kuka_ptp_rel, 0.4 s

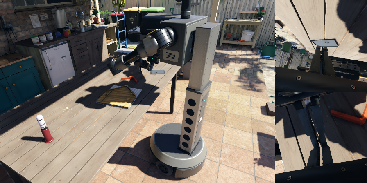R joints 76 36 -110 118 -36 -13 -111, 401 -86 106, 0 55 -84, 100 -1 0, 7. L joints 55 23 -84 108 -40 -17 60, 401 -68 121, 0 -76 -65, 100 0 0, 6. Torso joints 787. Base. Camera -474 1141 767, 56 -65 -51, -78 -63 -4

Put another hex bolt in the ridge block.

R: PTP_REL {A1 1.91, A2 1.73, A3 0.35, A4 3.18, A5 -1.81, A6 -2.06, A7 4.31}
R: GRIP(8.7)
L: PTP_REL {A1 1.13, A2 2.40, A3 0.64, A4 1.82, A5 -1.41, A6 1.16, A7 1.17}
L: GRIP(0.1)
